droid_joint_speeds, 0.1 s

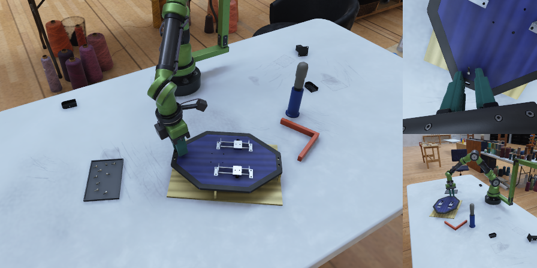R joints 15 33 -20 100 4 66 27, 378 -184 69, 0 17 -99, 100 -2 0, 20. Camera 1015 -469 768, -64 36 -68, 49 87 -1

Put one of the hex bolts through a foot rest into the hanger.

[0.74, 0.43, 0.35, -0.54, 0.12, 1.25, -0.87, 0.79]
